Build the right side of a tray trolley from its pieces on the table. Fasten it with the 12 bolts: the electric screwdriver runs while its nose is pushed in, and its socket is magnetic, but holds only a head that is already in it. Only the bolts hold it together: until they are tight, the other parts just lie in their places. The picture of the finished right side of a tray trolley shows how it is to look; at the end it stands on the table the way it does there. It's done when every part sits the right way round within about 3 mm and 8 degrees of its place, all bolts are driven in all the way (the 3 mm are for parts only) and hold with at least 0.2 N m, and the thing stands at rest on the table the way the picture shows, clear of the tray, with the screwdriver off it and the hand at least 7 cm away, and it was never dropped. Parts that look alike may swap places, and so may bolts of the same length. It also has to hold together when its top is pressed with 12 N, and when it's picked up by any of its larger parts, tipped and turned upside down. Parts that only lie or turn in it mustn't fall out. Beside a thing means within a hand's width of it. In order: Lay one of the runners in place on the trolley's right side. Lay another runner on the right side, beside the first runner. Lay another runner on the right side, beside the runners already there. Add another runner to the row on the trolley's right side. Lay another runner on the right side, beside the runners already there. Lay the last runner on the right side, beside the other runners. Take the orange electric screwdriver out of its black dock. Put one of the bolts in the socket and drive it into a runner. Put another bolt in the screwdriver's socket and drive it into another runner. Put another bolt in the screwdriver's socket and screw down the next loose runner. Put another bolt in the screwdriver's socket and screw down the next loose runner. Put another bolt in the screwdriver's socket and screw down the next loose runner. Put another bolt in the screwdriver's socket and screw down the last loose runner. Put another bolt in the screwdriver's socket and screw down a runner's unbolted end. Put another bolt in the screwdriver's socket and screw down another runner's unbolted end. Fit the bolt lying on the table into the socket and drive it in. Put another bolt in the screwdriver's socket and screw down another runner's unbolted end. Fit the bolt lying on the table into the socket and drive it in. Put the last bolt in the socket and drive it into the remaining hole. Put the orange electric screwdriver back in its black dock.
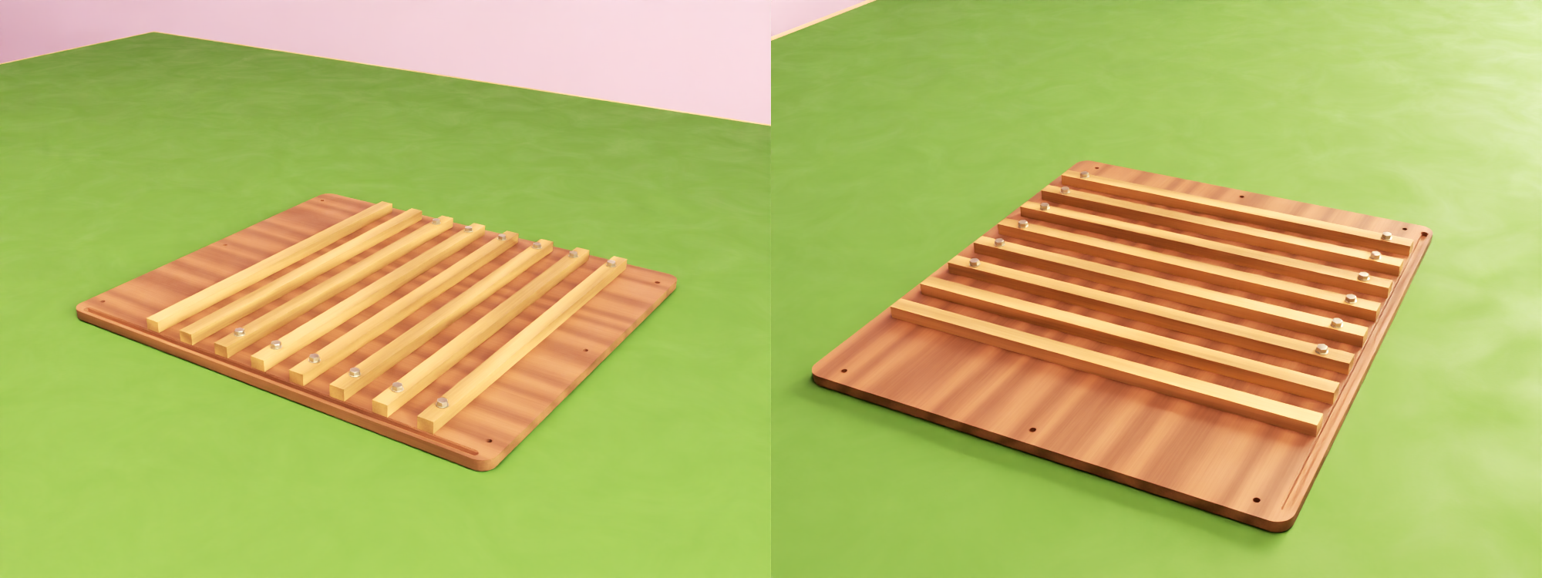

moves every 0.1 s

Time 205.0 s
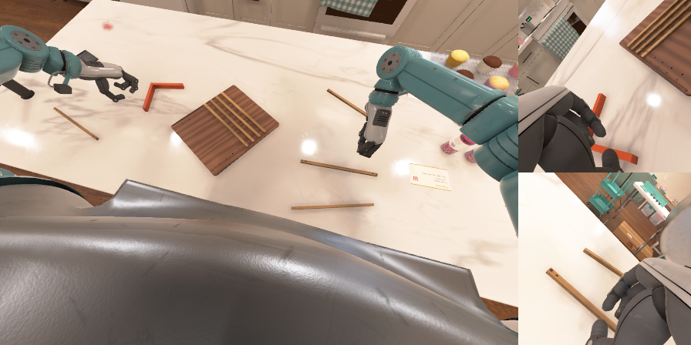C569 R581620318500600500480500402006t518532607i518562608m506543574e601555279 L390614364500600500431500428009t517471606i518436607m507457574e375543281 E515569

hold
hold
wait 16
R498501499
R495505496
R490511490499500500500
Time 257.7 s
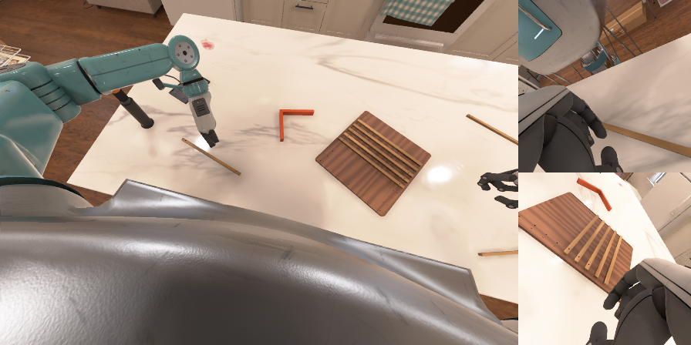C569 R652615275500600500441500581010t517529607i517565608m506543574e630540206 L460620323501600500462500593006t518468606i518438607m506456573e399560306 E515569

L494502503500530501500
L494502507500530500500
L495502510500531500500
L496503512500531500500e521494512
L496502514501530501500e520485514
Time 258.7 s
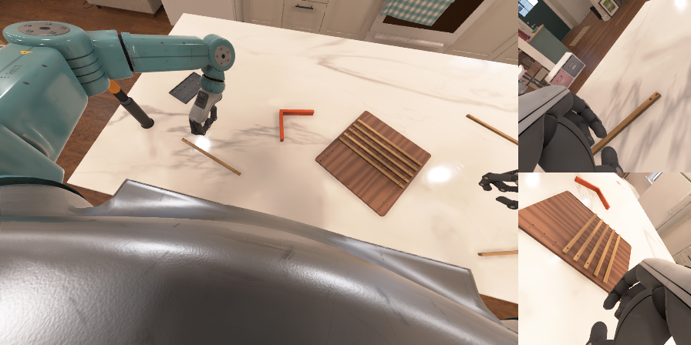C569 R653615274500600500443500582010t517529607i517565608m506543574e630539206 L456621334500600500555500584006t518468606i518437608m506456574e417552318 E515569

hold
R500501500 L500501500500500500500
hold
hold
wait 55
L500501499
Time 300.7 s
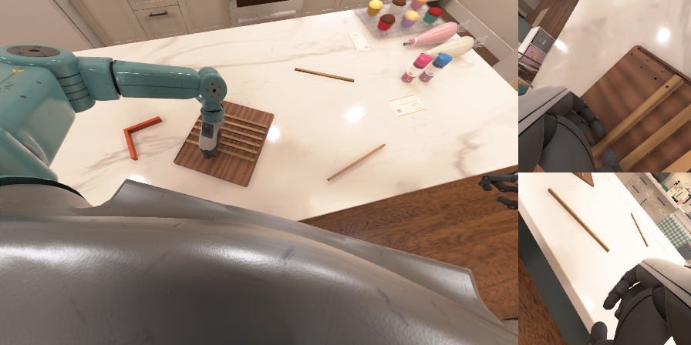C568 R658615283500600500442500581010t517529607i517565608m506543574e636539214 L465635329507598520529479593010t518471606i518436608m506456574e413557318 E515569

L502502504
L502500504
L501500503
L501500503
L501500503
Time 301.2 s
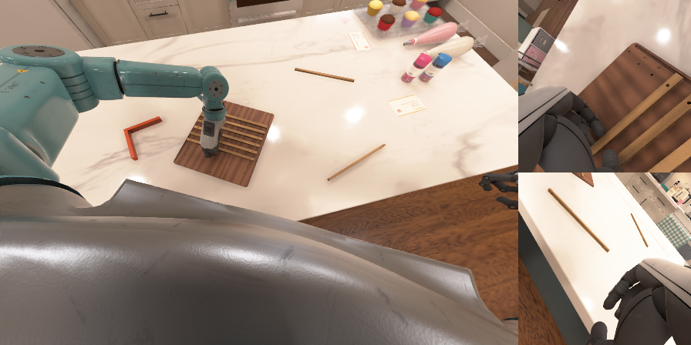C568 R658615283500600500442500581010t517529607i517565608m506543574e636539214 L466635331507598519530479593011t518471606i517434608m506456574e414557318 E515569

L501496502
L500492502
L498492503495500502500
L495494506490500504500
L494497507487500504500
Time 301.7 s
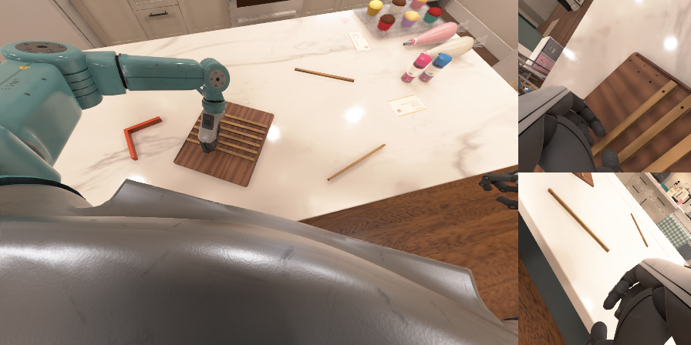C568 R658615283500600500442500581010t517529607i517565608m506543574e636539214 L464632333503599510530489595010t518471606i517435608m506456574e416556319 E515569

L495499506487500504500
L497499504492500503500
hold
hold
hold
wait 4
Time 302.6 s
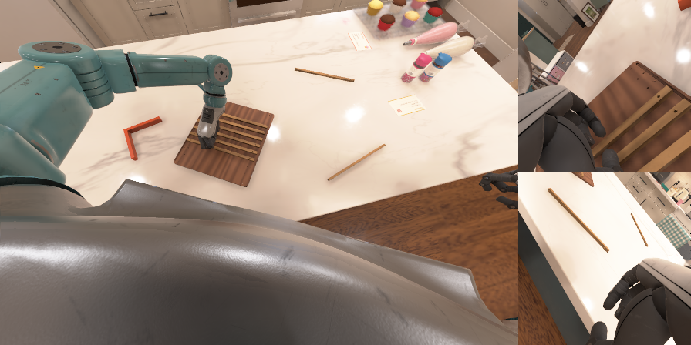C568 R658615283500600500442500581010t517529607i517565608m506543574e636539214 L463632334500600501530499595010t518471606i517435608m506456574e420557321 E515569

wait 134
R498500501
R493500502 L499499500
R486501503i500499500 L498497501500498500500
R476502505500501500500 L495495503500493500500
R466503508t500501500 L491494505500487500500
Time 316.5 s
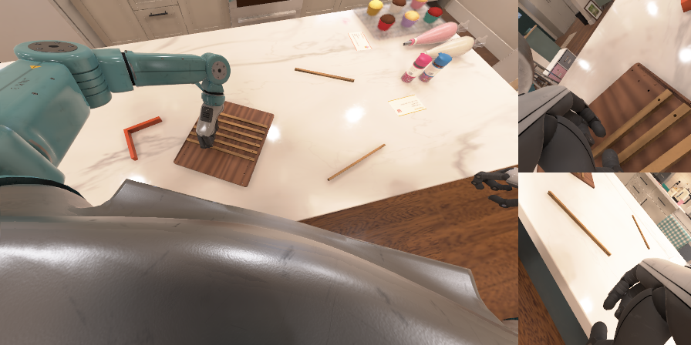C568 R654615284500600500442500581010t517529607i517565608m506543574e636538212 L462631334500600501528499596010t518471606i517435608m506456574e419557320 E515569

R458503511500502500500 L487493508500481500500
R453503512i500499500 L483493511500476500500
R451504512500502500500t500501500 L480493513500472500500e479493492
R450504513t500501499i500498499 L479493513500470500500
R450503513501501501500t500502499i500497499m500500498 L479493514500470500500
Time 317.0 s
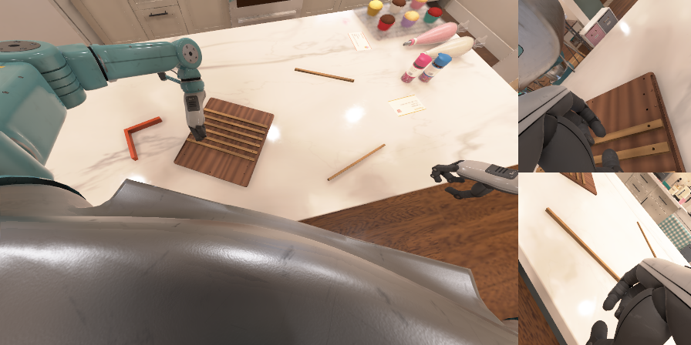C568 R627618290501600499445501583008t517531606i518563608m506543574e636536210 L453627340500600501480499598010t518471606i517435608m506456574e409554316 E515569

R450504512501502501500m500500497 L478494514500470500500
R450504512i500498499m500500497 L478494514500470500500
R450504512500501500500t500500501i500501501m500500501 L479493513500469499500
R451503513500502500500 L479493514500469499500e479492487
R455503512 L479493514500470500500
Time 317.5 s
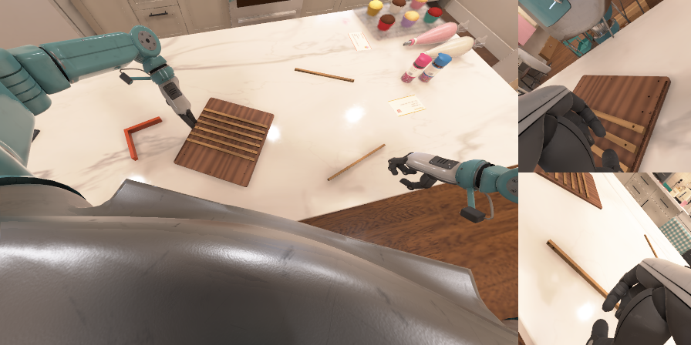C568 R600620297500600500447500585006t517532606i518562608m506543573e636543216 L441623347500600500430500571010t518471606i517435608m506456574e397552309 E515569

R461503510500502500500 L479493514500470500500
R470502507 L479494513500469500500
R480501505 L479494514501469500500
R489501503 L479494514501470500500
R495501501 L478493514500470500500
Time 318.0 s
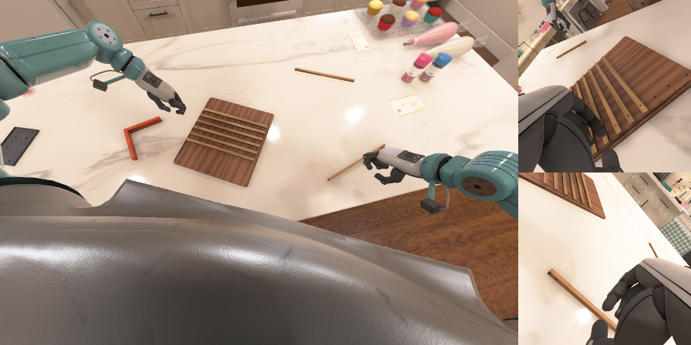C568 R586620300501600500448501586006t517532607i518562608m506543574e635550222 L430620355499600500402499522010t518471606i517435608m506456574e387548300 E515569

L478493513500470500500
L478493513500470500500
L480494512500472500500
R501500500 L483495511501475500500
L487496508501481500500
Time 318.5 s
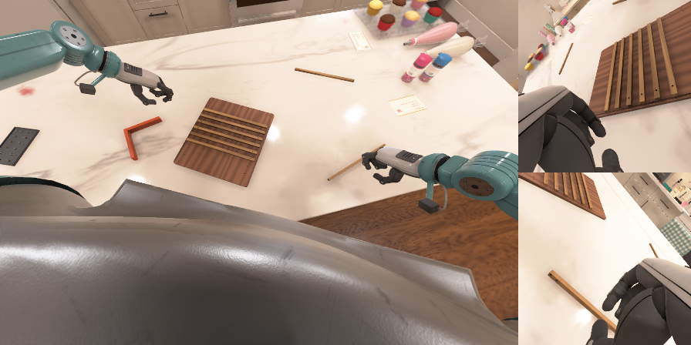C568 R586620300500600500448500586006t517532607i518562608m506543574e635551222 L420616361499600500404499473010t518471606i517435608m506456574e381544292 E515569

L491497505500488500500
L495498503500493500500
hold
hold
hold
hold
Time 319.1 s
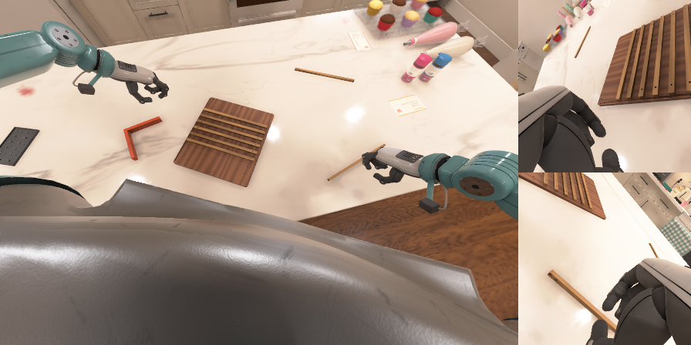C568 R586620300500600500448500586006t517532607i518562608m506543574e635551222 L416615363500600500410500457010t518471606i517435608m506456574e379543290 E515569

hold
hold
hold
L500500501
hold
L500500500
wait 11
R501503504
R502508510
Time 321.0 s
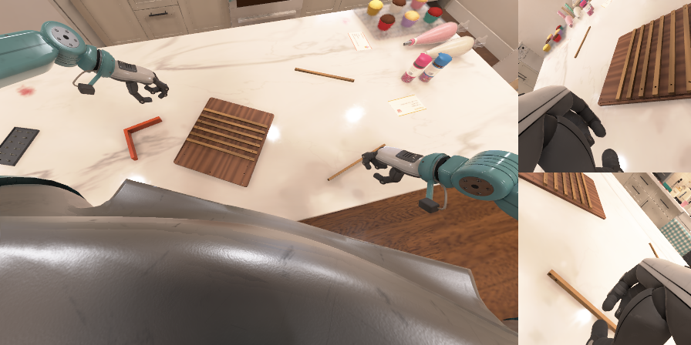C568 R586621300500600500448500586006t517532607i518562608m506543574e635551222 L416615363500600500410500457010t518471606i517435608m506456574e380543290 E515569

R503516521e496514518
R504524531
R504528533
R504528528
R504524519501500500500 L500500500
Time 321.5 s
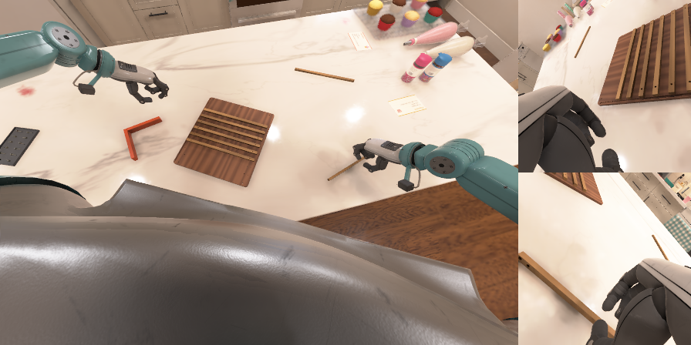C568 R588633315500600499448501586006t517532607i518562608m506543574e631562234 L416615363499600500410499457010t518471606i517435608m506456574e380543290 E515569

R502518509
R501512503
R500507500500500500500
hold
hold
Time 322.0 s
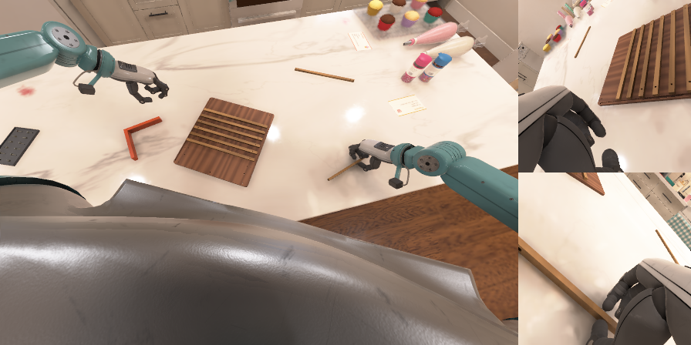C568 R588639318500600500448500585006t517532607i518562608m506543574e629565237 L416615363500600500410500457010t518471606i517435608m506456574e380544291 E515569

R500500500
hold
Ri500500499
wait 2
R500499500
Rt500505500i500496501
hold
Ri500495501
Ri501495500
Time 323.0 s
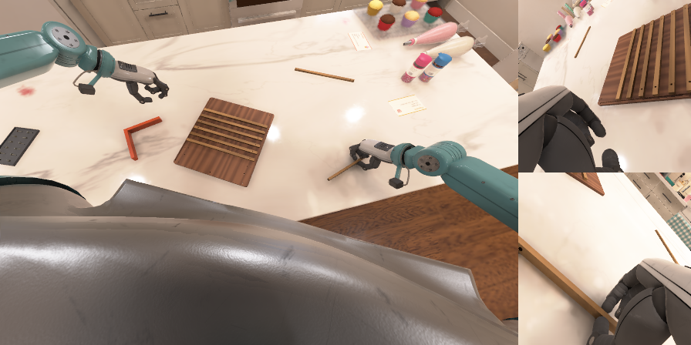C568 R588639318500600500448500586001t517535607i518559608m506543574e629565237 L416615363500600500410500457010t518471606i517435608m506456574e380544291 E515569

Ri501494500
Rt500498499i500497499
Rt500499498
Rm500500497
Rt501503499i501498499
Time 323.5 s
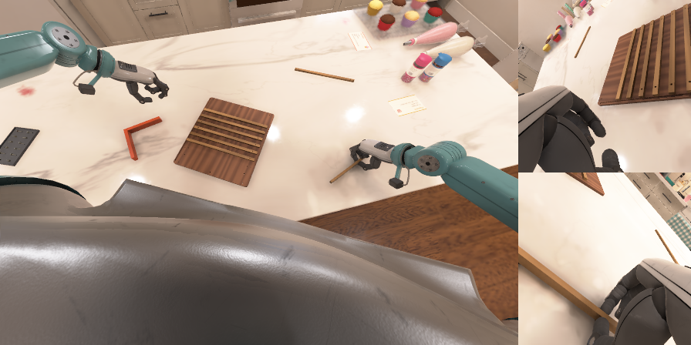C568 R588639318500600500448500586000t517534606i519555608m506543573e629565237 L416615363500600500410500457010t518471606i517435608m506456574e380544291 E515569

Rm500500497
Ri500498499m500500497
hold
hold
hold
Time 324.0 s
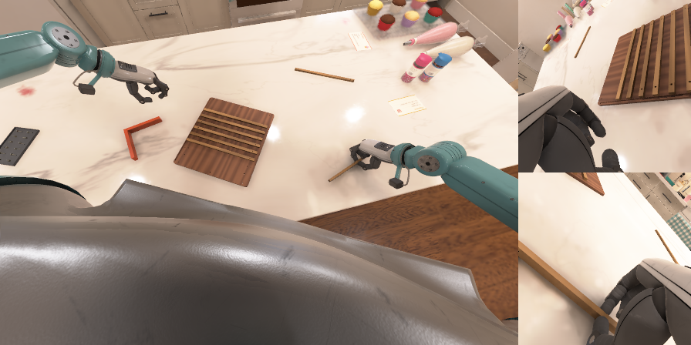C568 R588639318500600500448500586000t518535606i519554608m507543569e629565237 L416615363500600500410500457010t518471606i517435608m506456574e380544291 E515569

hold
hold
hold
hold
hold
hold
hold
hold
hold
hold
hold
hold
hold
hold
hold
Rt500502499
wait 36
R500499500
R500498500
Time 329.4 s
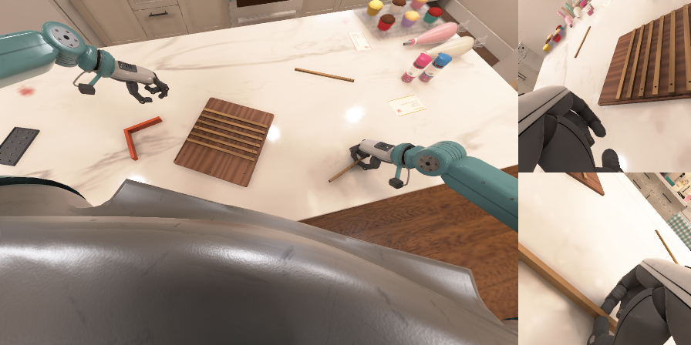C568 R588639318500600500448500586000t518536606i519554608m507543569e629565237 L416615363500600500410500457010t518471606i517435608m506456574e380544291 E515569

R501495500
R500490499
R498486500500498500500
R495483500500495500500
R490483501500490500500
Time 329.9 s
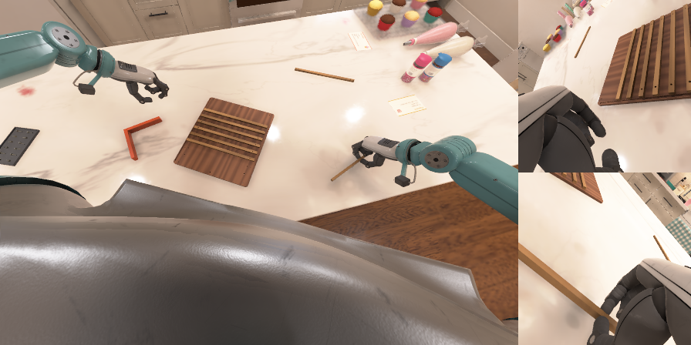C568 R587633318500600500445500584000t518536606i519554608m507543569e630562236 L416615363500600500410500457010t518471606i517435608m506456574e380544291 E515569

R484485501500484500500
R478487502500478500500
R473490502500474500500
R470492502500471500500
R470493502499471500500
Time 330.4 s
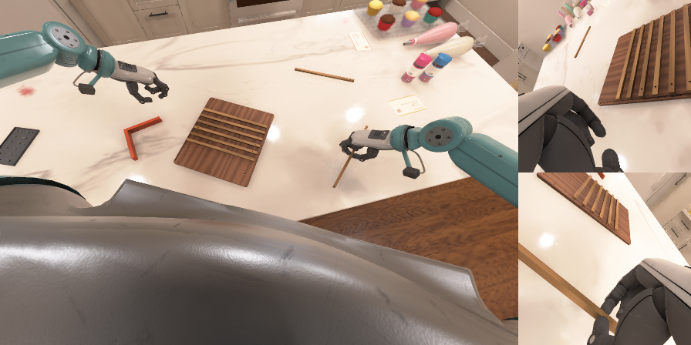C568 R577627318500600500419500559000t518536606i519554608m507543569e628563245 L416615363499600500410499457010t518471606i517435608m506456574e380544291 E515569

R470493502499471500500
R471493502500471500500e485503531
R471492502500470500500
R471492502500470500500
R470492502500471500500
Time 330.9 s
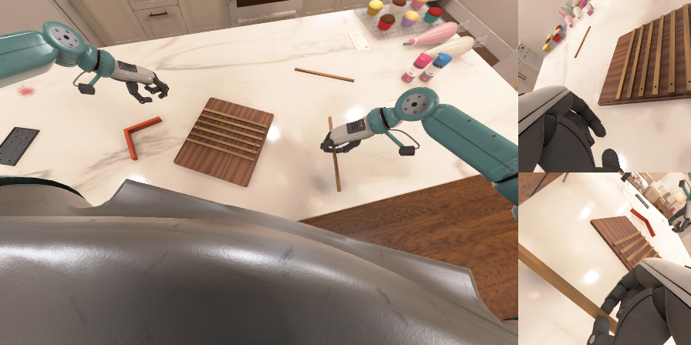C568 R559622319500600500400500502000t518536606i519554608m507543569e618566261 L416615363499600500410499457010t518471606i517435608m506456574e380543291 E515569

R471493502500472500500
R473494502499473500500
R477495502500477500500
R482495502500483500500
R488497501500488500500
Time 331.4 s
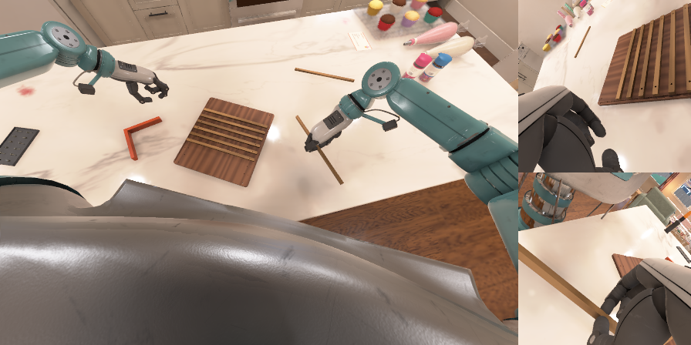C568 R546619320500600500409500458000t518536606i519554608m507543569e606566276 L416615363499600500410499457010t518471606i517435608m506456574e380543290 E515569

R493499500500493500500
R497500500
hold
hold
hold
hold
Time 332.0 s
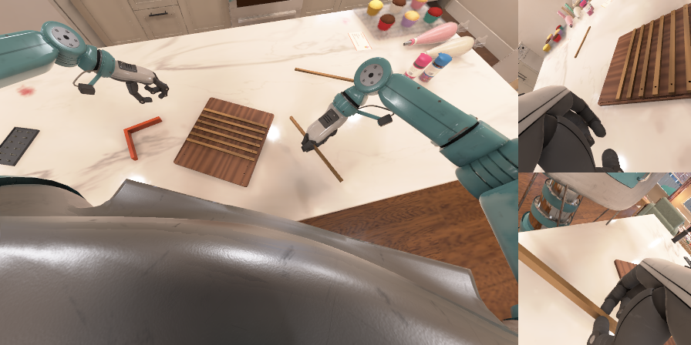C568 R544619320500600500412500452000t518536606i519554608m507543569e603566278 L416615363500600500410500457010t518471606i517435608m506456574e380543291 E515569

B500500502
B500499509
B500497520
B500495532
B501493543
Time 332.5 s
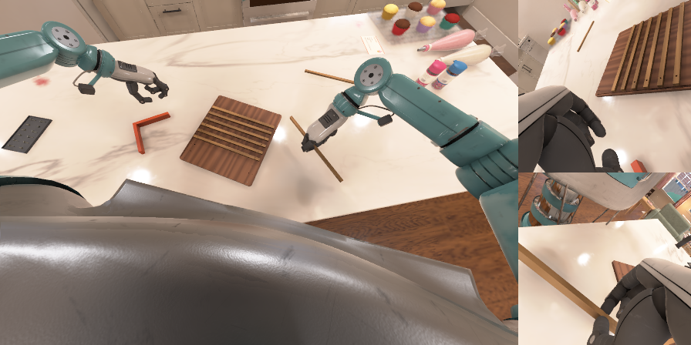C568 R543619321500600500413500451000t518536606i519554608m507543569e603566278 L414615362500600500410500456010t518471606i517435608m506456574e380543290 E515569

B501492552
B501491560
B501490567
B501489572
B501489575
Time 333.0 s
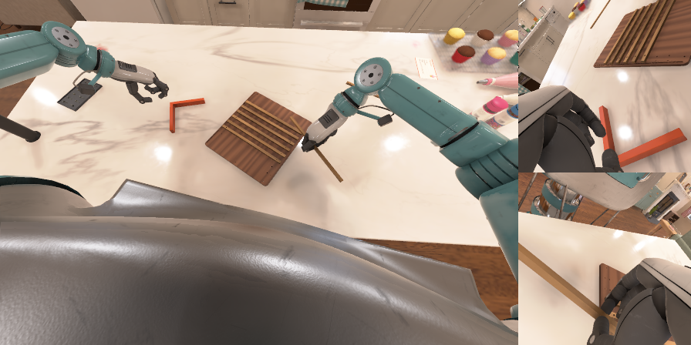C569 R543617316500600500411500454000t518536606i519554608m507543569e602564273 L416614362500600500409500459010t518471606i517435608m506456574e378542289 E515569

B502489576
B502489575
B501489572
B501490567
B501491560
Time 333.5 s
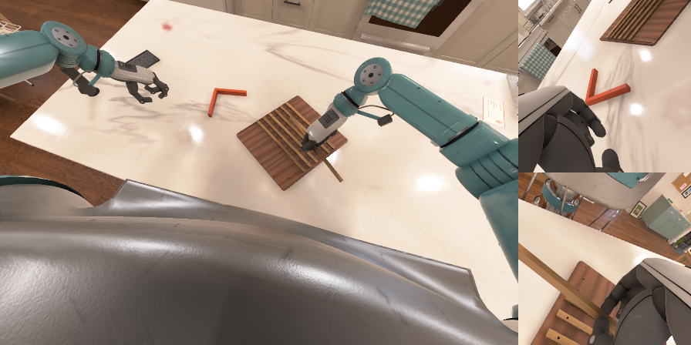C569 R539617317500600500413500451000t518536606i519554608m507543569e600564273 L410614358500600500410500456010t518471606i517435608m506456574e376542288 E515569

B501492552
B501493543
B500495533
B500497521
B500499509
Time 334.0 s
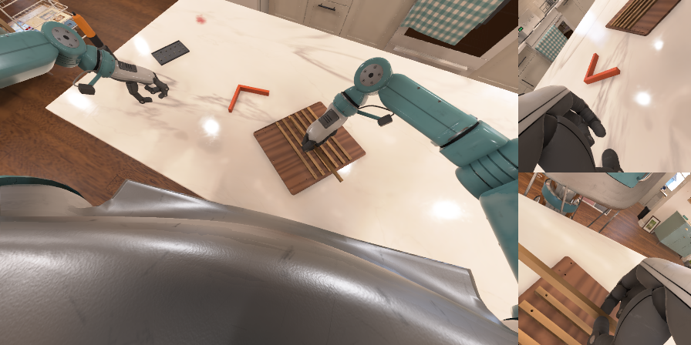C569 R542618317500600500411500454000t518536606i519554608m507543569e600565274 L414615363500600500409500459010t518471606i517435608m506456574e377543291 E515569

hold
hold
hold
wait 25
R499501500
R494504501500500499500
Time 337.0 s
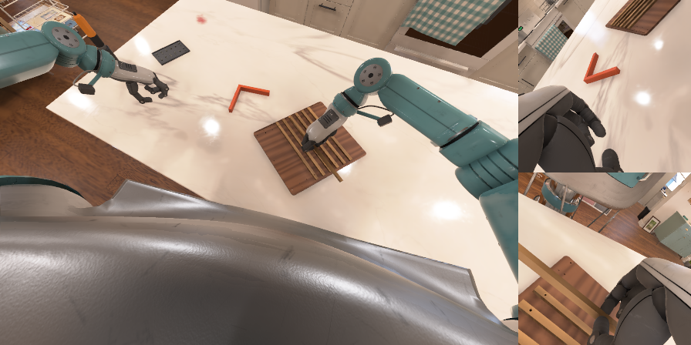C569 R541618317500600500411500454000t518536606i519554608m507543569e600565274 L415615363500600500409500459010t518471606i517435608m506456574e377543291 E515569

R486509502501501498500
R472518504502501497500
R461525505503501496500
R462528505503501496500
R471527505502501497500
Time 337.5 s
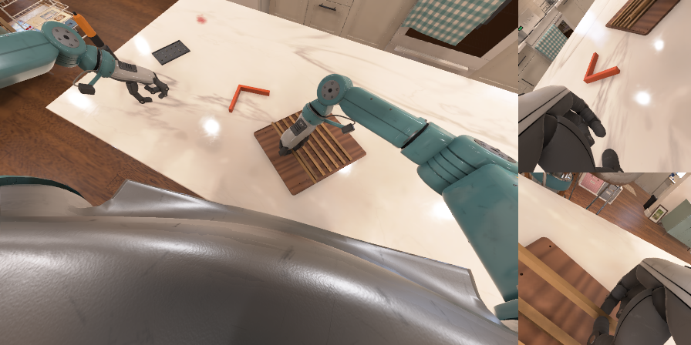C569 R526629319506600503411507454000t518536606i519554608m507543569e589568279 L414613360499600500410499457010t518471606i517435608m506456574e377541288 E515569

R483522503501501498500
R493516502
R498511501501500500500
R500506500
hold
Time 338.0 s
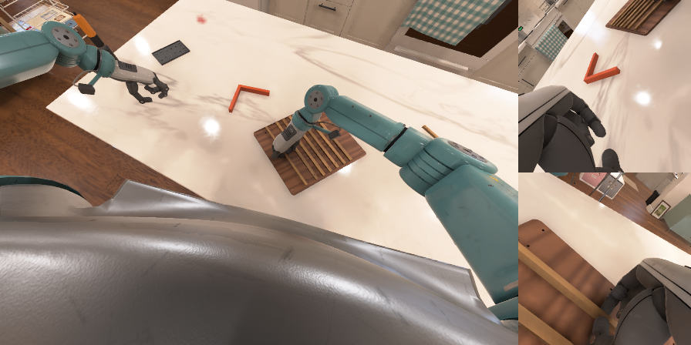C569 R522636321507600504411508456000t518536606i519554607m507543569e582573280 L415615363500600500409500459010t518471606i517435608m506456574e377543291 E515569

hold
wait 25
Rt500501500
hold
Ri500499500
R501500500t500500499i500499500
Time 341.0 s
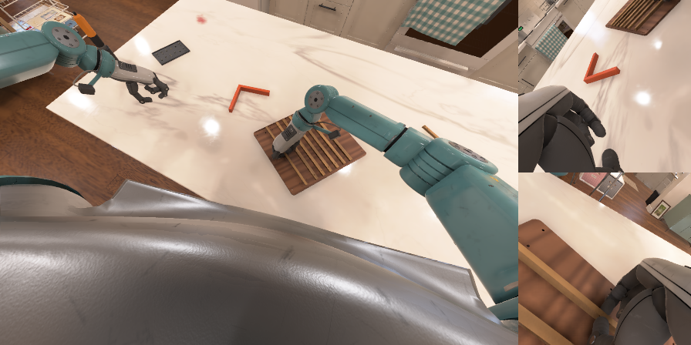C569 R522636321507600504411508456000t518535606i519554608m507543569e583573280 L415615363500600500409500459010t518471606i517435608m506456574e377543291 E515569

Rt500499500i500501500
Rt500498500i500502500
Rt500498501i500503500
Rt500497501i499504500
Rt500498500
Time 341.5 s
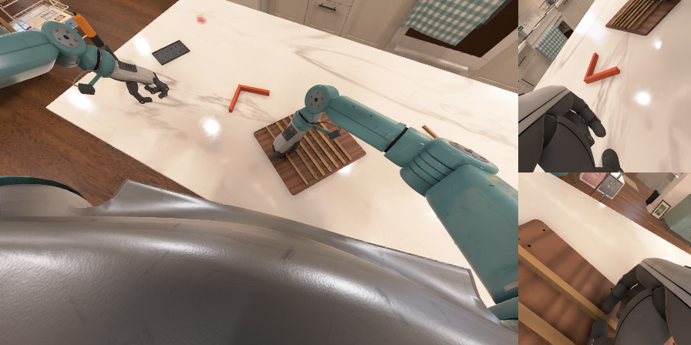C569 R523636321508600504411509456003t518532607i519557607m507543569e583573279 L415615363500600500409500459010t518471606i517435608m506456574e377543291 E515569

Rt500500499i499503500
hold
hold
Rt500501500
hold
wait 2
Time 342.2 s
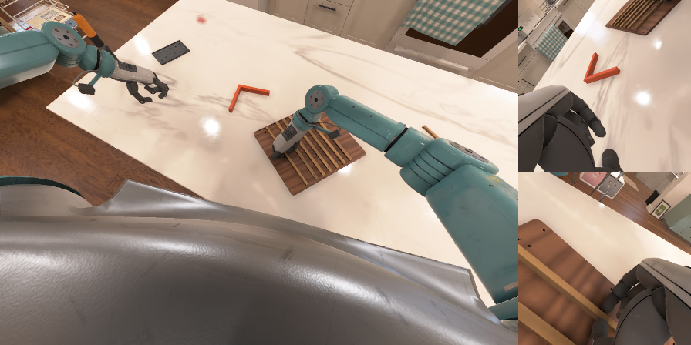C569 R523636321508600504411509456003t518533606i518559607m507543569e583573279 L415615363500600500409500459010t518471606i517435608m506456574e377543291 E515569

hold
Ri500500501
hold
hold
hold
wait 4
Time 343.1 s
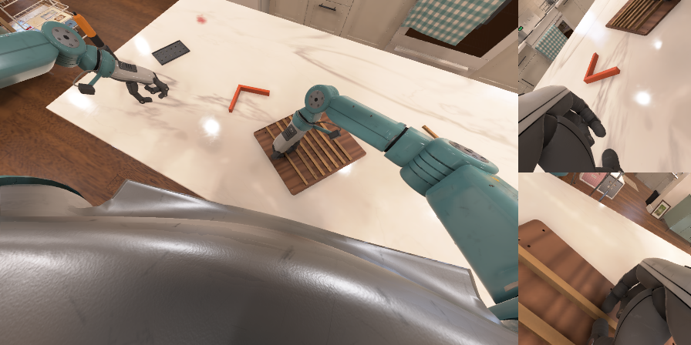C569 R523636321508600504411508456003t518533606i518559608m507543569e583573280 L415615363500600500409500459010t518471606i517435608m506456574e377543291 E515569

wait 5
Ri499500500
hold
hold
hold
Ri500499500
R500500500501500499500
R502499501502500496500
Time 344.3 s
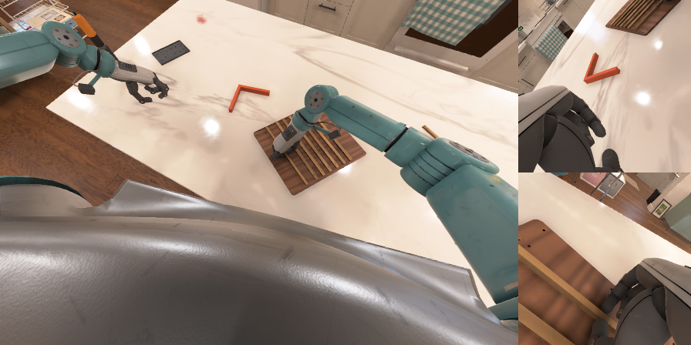C569 R523636321508600504411509456003t518533606i518558608m507543569e583573279 L415615363500600500409500459010t518471606i517435608m506456574e377543291 E515569

R505499502503500494500
R505498503504500493500
R505498503504500494500i499503500m500500502
R504499502i500503500
R504499502m500499503
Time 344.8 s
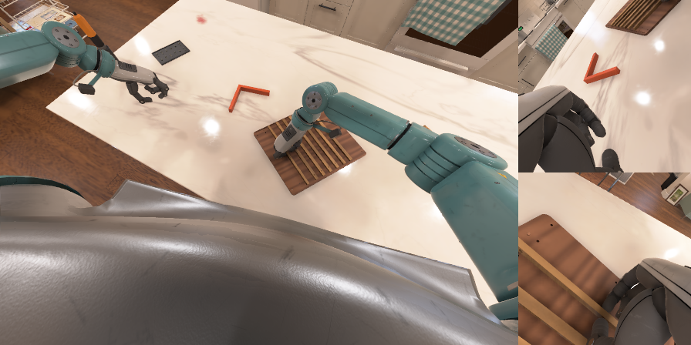C569 R526636322518598510412520457004t518533606i518560608m507543570e584571280 L415615363500600500409500459010t518471606i517435608m506456574e377543291 E515569

R503498502i500501500m500500502
R503498502m500500502
R503498502m500501502
R503499502e502495502
R503499501
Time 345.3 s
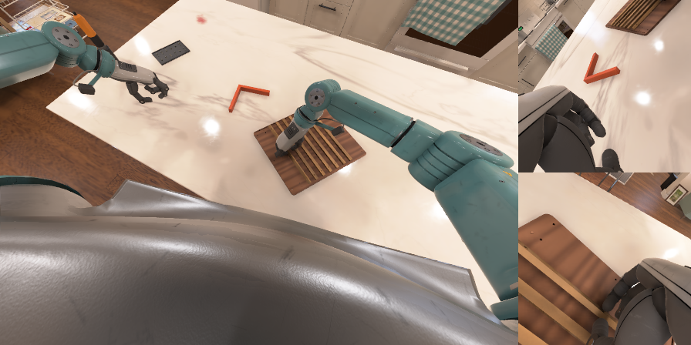C569 R527635323518598510412520457005t518533606i518562608m507543573e585569281 L415615363500600500409500459010t518471606i517435608m506456574e377543291 E515569

R503499501
R502499501498500502500
R500499500497500505500t500496500i499503500m500500501
R496500498496500508500i499504500
R494501498495500509500i500503500
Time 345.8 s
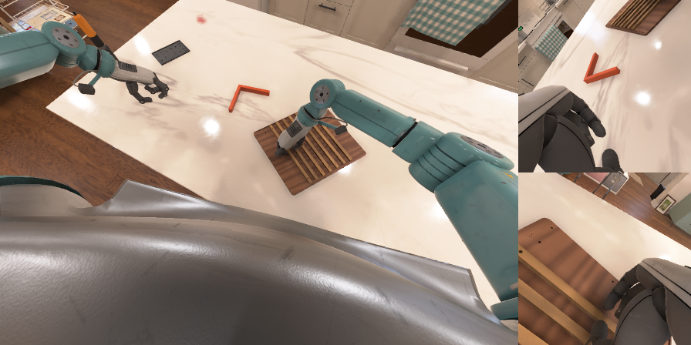C569 R527634323509599505411511456009t518530606i518564608m507544574e585570280 L415615363500600500409500459010t518471606i517435608m506456574e377543291 E515569

R495503498i500501500
R497504499499500502500
R497504498
hold
R498501499
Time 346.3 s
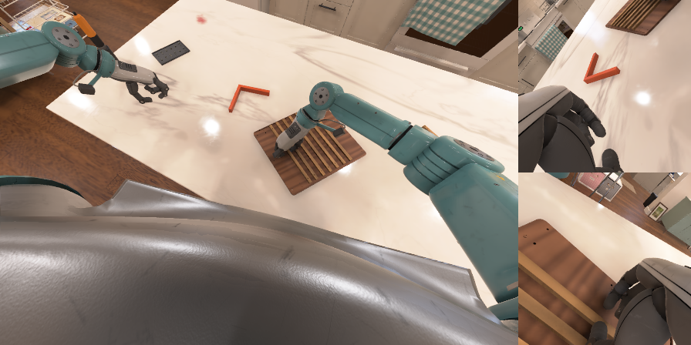C569 R525636322506600503410507456010t518529606i518565608m507544574e584572280 L415615363500600500409500459010t518471606i517435608m506456574e377543291 E515569

R498499499
R499496500499500502500
R503493500498500503500
R511493496498500503500
R518493493499500502500
